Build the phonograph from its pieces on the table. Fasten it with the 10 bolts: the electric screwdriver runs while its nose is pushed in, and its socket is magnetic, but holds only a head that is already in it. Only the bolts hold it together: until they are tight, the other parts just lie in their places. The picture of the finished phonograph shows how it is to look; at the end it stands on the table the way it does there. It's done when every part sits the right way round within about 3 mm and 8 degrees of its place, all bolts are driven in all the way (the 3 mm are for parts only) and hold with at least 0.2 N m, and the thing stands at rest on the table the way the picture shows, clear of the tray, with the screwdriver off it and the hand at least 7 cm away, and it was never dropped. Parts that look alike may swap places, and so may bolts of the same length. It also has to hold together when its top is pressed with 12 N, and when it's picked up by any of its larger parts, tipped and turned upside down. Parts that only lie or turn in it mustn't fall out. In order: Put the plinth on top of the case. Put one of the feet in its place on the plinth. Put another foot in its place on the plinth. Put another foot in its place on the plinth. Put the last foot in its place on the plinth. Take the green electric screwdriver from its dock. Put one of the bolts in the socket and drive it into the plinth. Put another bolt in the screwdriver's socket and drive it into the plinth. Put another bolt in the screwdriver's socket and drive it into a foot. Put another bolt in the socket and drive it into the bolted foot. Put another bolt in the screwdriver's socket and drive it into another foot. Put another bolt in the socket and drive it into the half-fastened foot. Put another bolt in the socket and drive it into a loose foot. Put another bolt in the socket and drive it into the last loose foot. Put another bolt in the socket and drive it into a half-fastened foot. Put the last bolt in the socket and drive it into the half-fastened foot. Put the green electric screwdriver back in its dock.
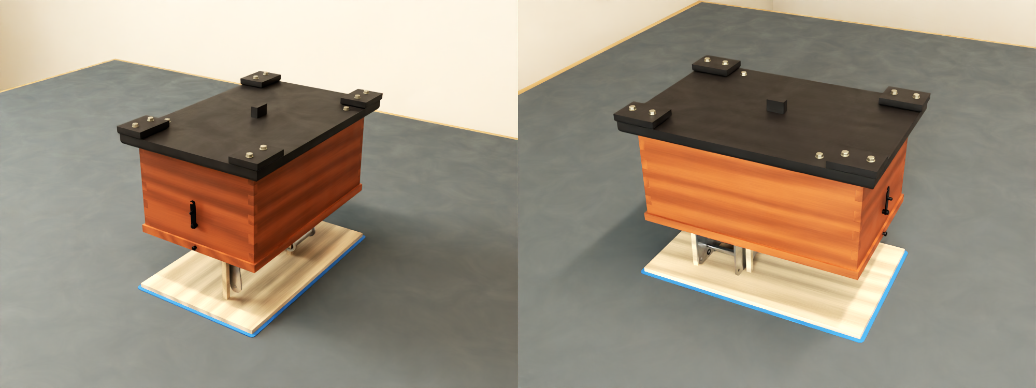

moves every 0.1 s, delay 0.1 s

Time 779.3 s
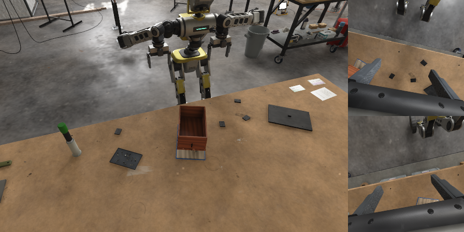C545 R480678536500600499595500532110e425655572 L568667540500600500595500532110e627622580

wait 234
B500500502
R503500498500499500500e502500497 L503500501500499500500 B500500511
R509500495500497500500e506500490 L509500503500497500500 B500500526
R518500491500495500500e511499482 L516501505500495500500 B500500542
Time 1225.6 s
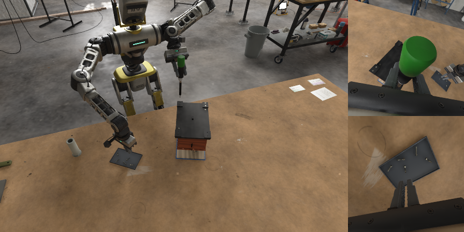C545 R443730412503600502422501563007e391650458 L511649467525561425405500469029e545599560

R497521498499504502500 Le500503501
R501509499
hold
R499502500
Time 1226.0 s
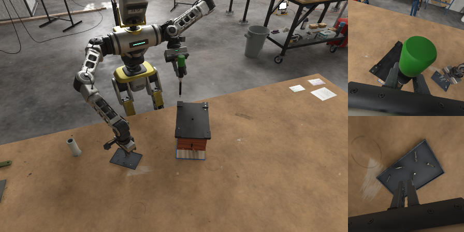C545 R441737411500600500427500568007e395652458 L511649467525561425405500469029e545600560

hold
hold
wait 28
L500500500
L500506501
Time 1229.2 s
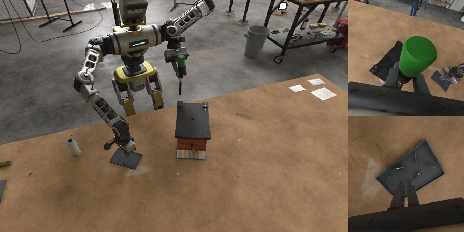C545 R441737411500600500426500568007e395653458 L511649467525561425405500469029e546600560

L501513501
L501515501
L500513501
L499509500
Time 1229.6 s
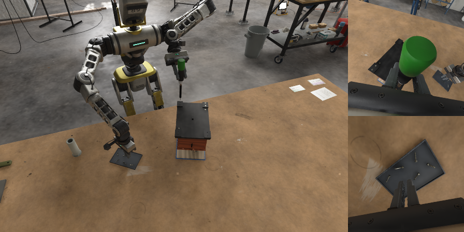C545 R441737411500600500426500568007e395653458 L512655468525561425405500469029e546602559

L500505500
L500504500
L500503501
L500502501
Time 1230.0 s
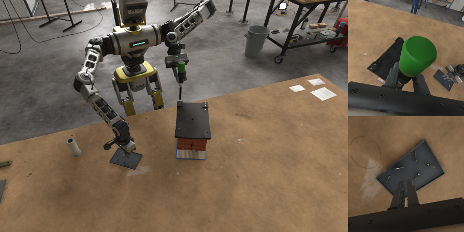C545 R441737411500600500426500568007e395653458 L512658467525561425405500469029e547603558

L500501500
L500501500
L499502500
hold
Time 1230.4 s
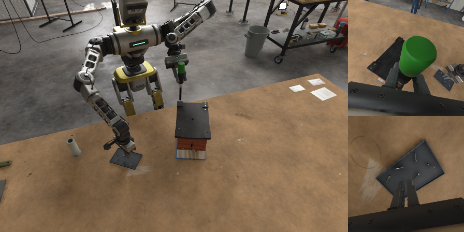C545 R441737411500600500426500568007e395653458 L512658468525561425405500469029e547603557

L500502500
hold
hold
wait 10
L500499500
